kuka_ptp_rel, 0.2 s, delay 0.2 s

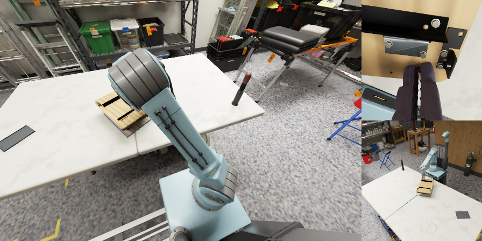R joints -46 33 -35 98 5 65 115, 536 189 110, 0 0 -100, 76 -65 0, 4. Torso joints 383. Base. Camera 11 159 604, 59 -21 -78, -34 -94 0

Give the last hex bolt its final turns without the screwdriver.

PTP_REL {A1 -0.53, A2 0.24, A3 -0.92, A4 0.33, A5 0.82, A6 -0.21, A7 2.63}
GRIP(0.0)
